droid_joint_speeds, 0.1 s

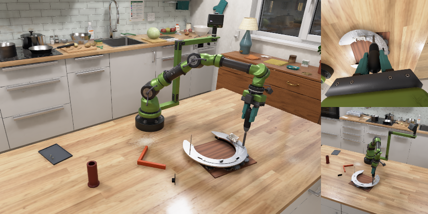R joints -34 46 -19 50 -28 107 76, 497 204 200, 0 -15 -99, 100 -2 0, 31. Camera 1101 -796 747, -71 56 -42, 61 79 3

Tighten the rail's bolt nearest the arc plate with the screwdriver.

[-0.01, -0.03, 0.00, 0.07, 0.03, -0.07, 0.03, 1.00]
